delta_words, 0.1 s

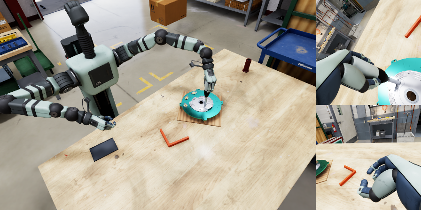R -277 760 630, 66 55 51, 61 1 -79, 8, tips 15 25 90, 15 54 91, 6 36 62, -9 34 55. L 237 776 857, -3 100 -5, -27 4 96, 27, tips 13 -19 104, 21 -59 105, 5 -59 105, -9 -36 47. Base. Camera 983, -5 72 69, 100 7 0

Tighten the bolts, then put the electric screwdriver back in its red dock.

R right 0 close 1t501500500i500500500m500500500r500500500 L right 0 close 15t502471489i497514496m500514494r500501500 B500500500
